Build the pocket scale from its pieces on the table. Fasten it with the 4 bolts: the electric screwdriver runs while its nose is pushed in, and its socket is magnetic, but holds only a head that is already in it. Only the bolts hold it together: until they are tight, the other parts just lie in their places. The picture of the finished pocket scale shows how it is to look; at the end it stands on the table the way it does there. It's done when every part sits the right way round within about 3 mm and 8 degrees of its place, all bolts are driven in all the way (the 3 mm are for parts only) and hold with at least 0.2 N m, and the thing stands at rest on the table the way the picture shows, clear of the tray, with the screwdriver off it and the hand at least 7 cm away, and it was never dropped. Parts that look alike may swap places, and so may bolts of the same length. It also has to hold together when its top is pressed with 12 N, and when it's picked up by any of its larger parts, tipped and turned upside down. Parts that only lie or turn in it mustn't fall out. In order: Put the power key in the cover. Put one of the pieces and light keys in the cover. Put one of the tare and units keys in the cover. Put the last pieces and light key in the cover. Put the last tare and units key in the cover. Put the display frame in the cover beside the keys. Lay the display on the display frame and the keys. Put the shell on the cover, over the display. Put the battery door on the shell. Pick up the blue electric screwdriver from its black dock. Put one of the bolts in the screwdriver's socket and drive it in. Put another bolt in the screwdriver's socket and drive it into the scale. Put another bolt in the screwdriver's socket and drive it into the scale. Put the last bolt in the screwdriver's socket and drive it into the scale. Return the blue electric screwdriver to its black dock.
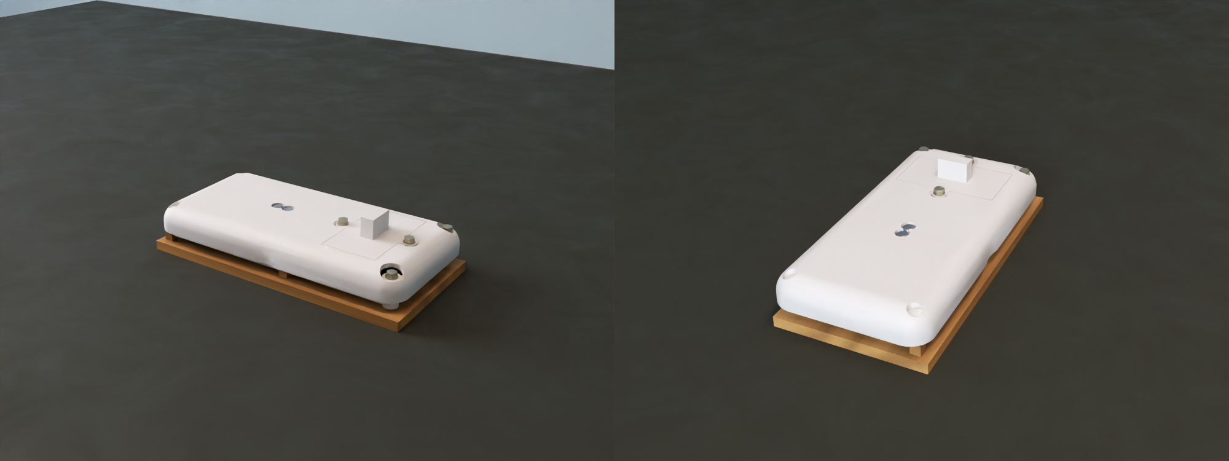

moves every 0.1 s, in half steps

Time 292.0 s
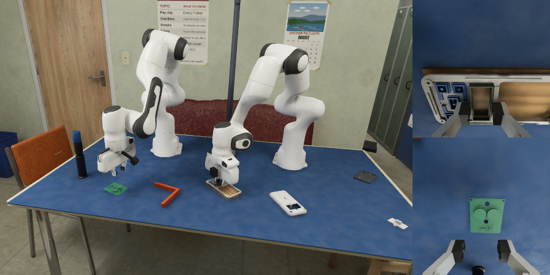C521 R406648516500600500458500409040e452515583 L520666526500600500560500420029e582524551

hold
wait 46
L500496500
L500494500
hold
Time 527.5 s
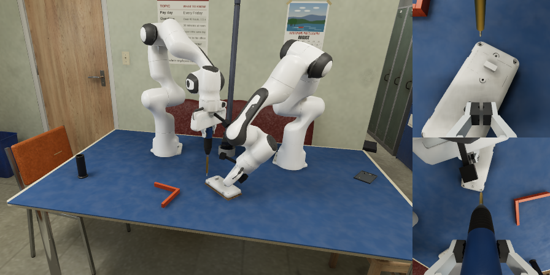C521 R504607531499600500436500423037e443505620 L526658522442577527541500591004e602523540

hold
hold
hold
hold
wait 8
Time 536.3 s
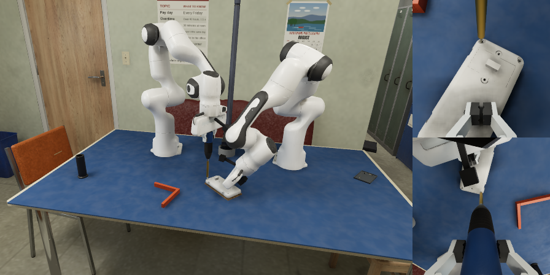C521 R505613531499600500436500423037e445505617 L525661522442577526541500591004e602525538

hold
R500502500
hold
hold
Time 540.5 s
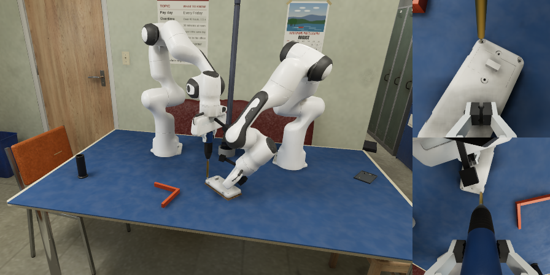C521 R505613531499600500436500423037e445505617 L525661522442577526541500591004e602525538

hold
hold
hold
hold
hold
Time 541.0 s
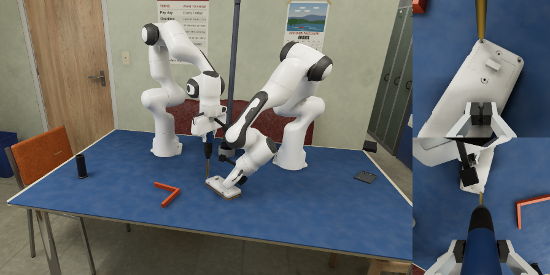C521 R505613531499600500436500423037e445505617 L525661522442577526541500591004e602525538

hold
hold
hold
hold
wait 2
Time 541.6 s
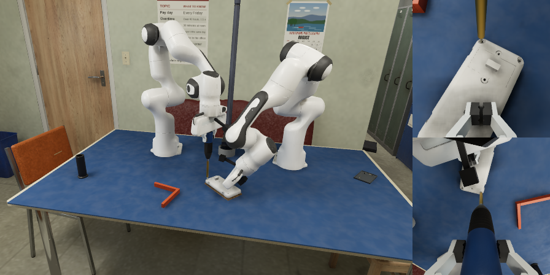C521 R505613531499600500436500423037e445505617 L525661522442577526541500591004e602525538

hold
hold
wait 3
R500500500
hold
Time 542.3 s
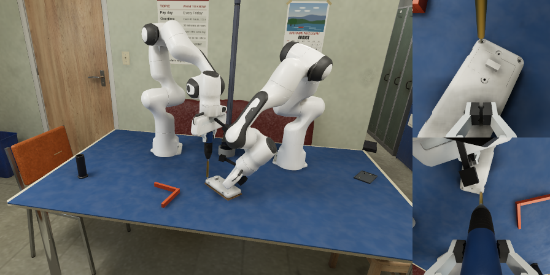C521 R505613531499600500436500423037e445505617 L525661522442577526541500591004e602525538

R499500502
R498500504
hold
hold
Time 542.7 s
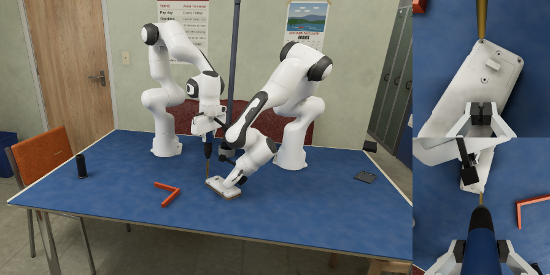C521 R505613531500600500436500423037e445505618 L525661522442577526541500591004e602525537

R499500502
hold
R497500501
hold
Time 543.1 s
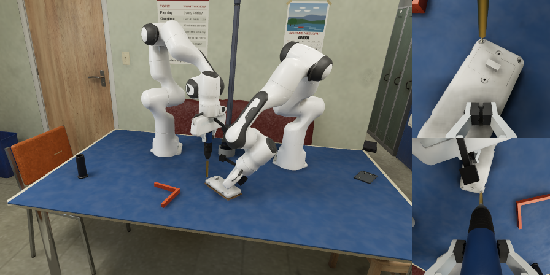C521 R504613531500600500436500423037e445505618 L525661522442577526541500591004e602525538

R497498501
R499498502
R499498502
R499498502501500503500
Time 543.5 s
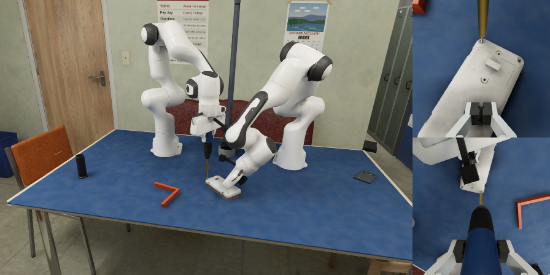C521 R504613532500600500436500423037e445505618 L525661522442577526541500591004e602525538

R500498500
R501498498
R502500496
hold
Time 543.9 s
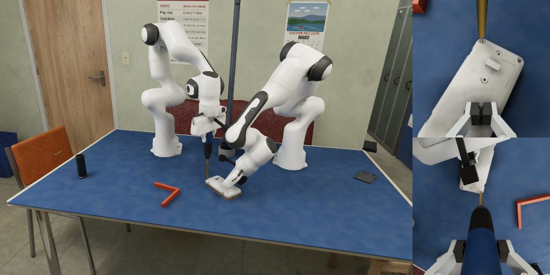C521 R504613531499600500436500423037e445505617 L525661522442577526541500591004e602525538

R501500498
R500500500
hold
hold
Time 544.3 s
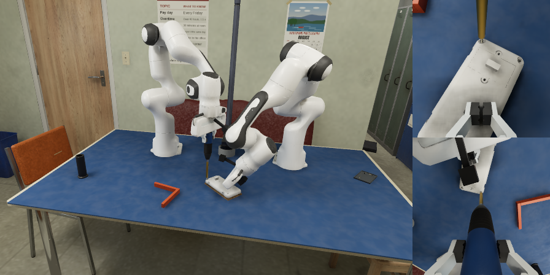C521 R504614531499600500436500423037e445505617 L525661522442577526541500591004e602525538

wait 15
R500500500
R500504500
R500508500
R500508500
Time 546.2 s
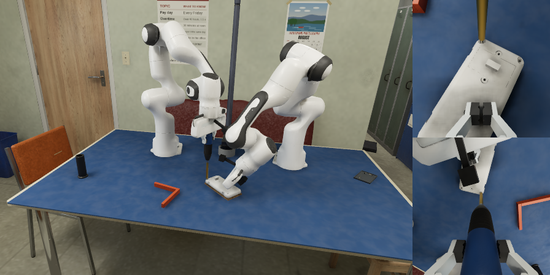C521 R504615531499600500436500423037e446505616 L525661522442577526541500591004e602525537

R500508500
R499510502
R497510501
hold
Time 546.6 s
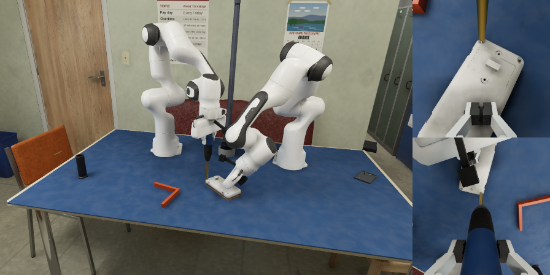C521 R504616531499600500436500423037e446505616 L525661522442577526541500591004e602525537

hold
hold
hold
R499506502
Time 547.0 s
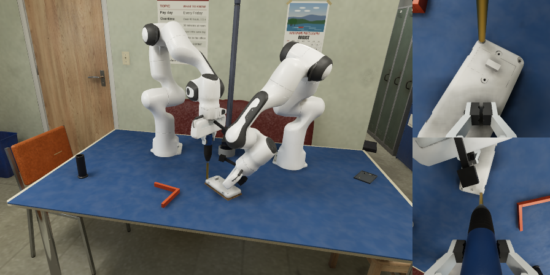C521 R504616531500600500436500423037e446505616 L525661522442577526541500591004e602525537

hold
hold
hold
R497508501
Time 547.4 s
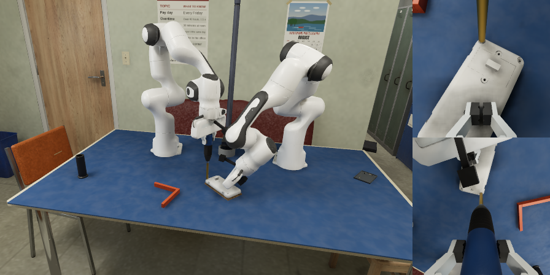C521 R505616531500600500436500423037e446505616 L525661522442577526541500591004e602525538

R497510501
hold
R499510502
R499510502
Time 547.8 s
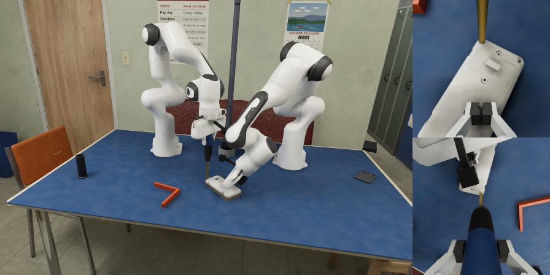C521 R505616531500600500436500423037e446505616 L525661522441577526541500591004e602525538

hold
R497512501
hold
hold
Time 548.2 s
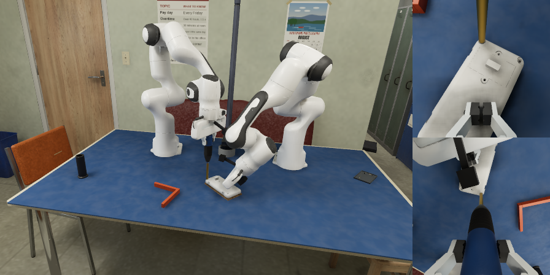C521 R505616531500600500436500423037e447505615 L525661522442577526541500591004e602525538

R497512501
hold
hold
R498512504
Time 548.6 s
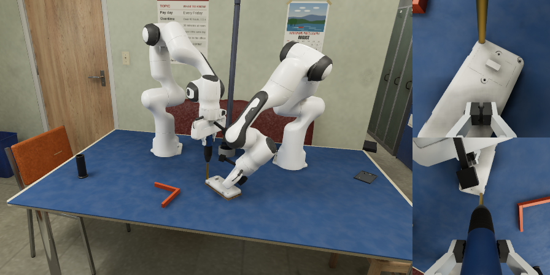C521 R505617531500600500436500423037e447505615 L525661522442577526541500591004e602525538

hold
hold
R497512501
hold
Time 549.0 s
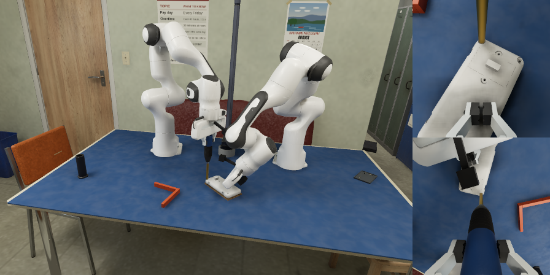C521 R505617531500600500436500423037e447505615 L525661522442577526541500591004e602525538

hold
R496512503
hold
hold
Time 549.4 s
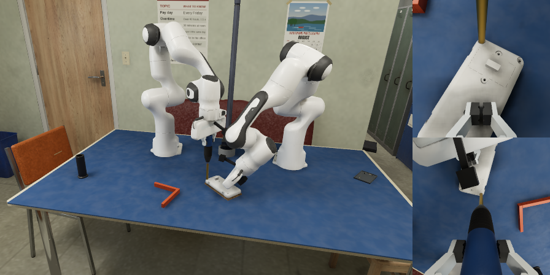C521 R505617531500600500436500423037e447505615 L525661522442577526541500591004e602525538

hold
R497512501
hold
hold
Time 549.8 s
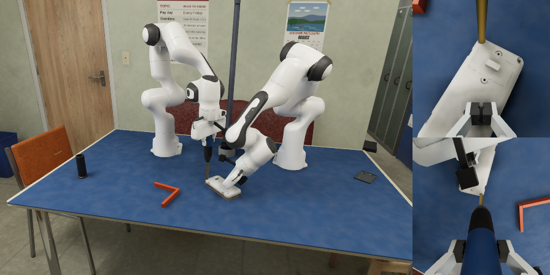C521 R505617531500600500436500423037e447505615 L525661522442577527541500591004e602525538

R498512504
hold
hold
hold
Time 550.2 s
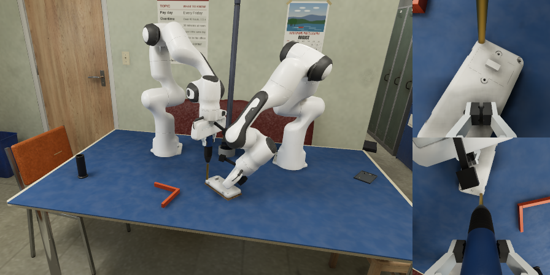C521 R505617531500600500436500423037e447505615 L525661522442577526541500591004e602525538

hold
hold
R497512501 L500506500
hold
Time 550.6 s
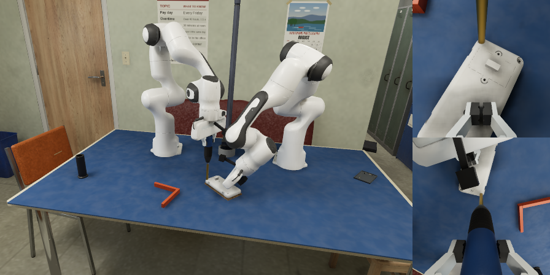C521 R505617531500600500436500423037e447505615 L525661522442577527541500591004e602525538

hold
R496512503
hold
hold
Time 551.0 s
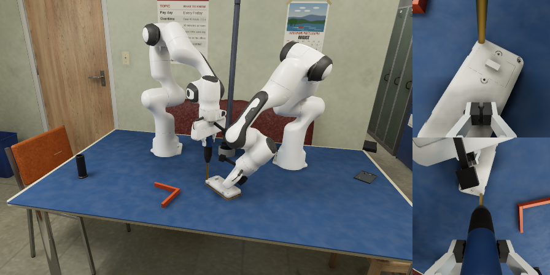C521 R505618531500600500437500423037e447505615 L525661522442577527541500591004e602525537

hold
hold
hold
hold
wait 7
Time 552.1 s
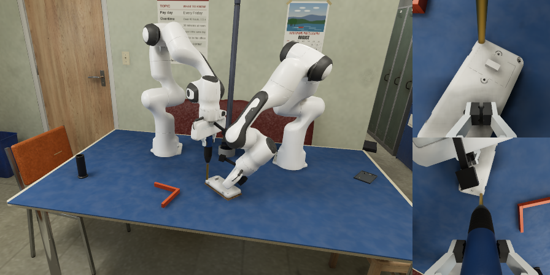C521 R505617531500600500436500423037e447505615 L525661522442577527541500591004e602525537

hold
hold
hold
hold
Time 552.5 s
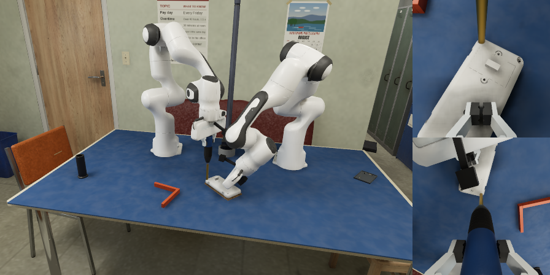C521 R505617531500600500436500423037e447505615 L525661522442577527541500591004e602525537

hold
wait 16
Re525502508
hold
hold
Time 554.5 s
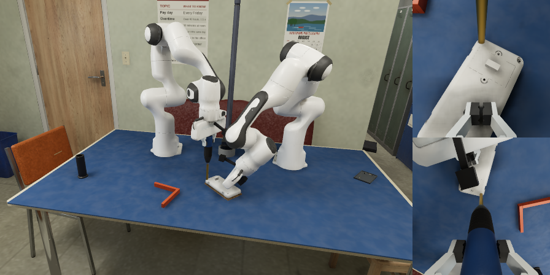C521 R505618531500600500436500423037e450505616 L525661522442577527541500591004e602525537

R496512503
R496508503
R496502503
R496494503
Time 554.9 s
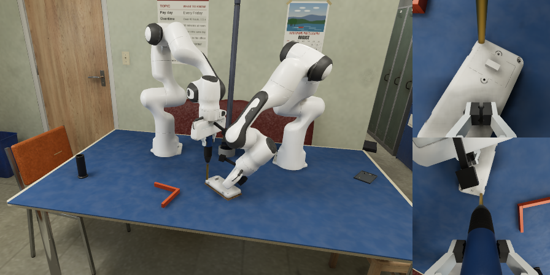C521 R504617531500600500436500423037e450505617 L525661522442577527541500591004e602525538

R499488502
R499482502
R499468502
R500466500
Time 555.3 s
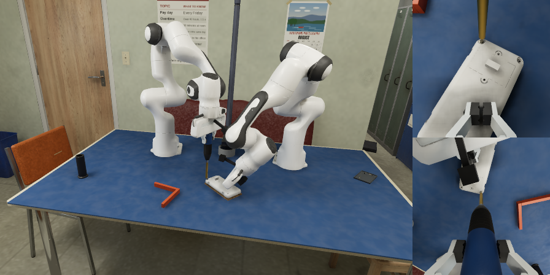C521 R504614531499600500436499423037e449505619 L525661522442577527541500591004e602525538

R501474498
R501486498
hold
hold
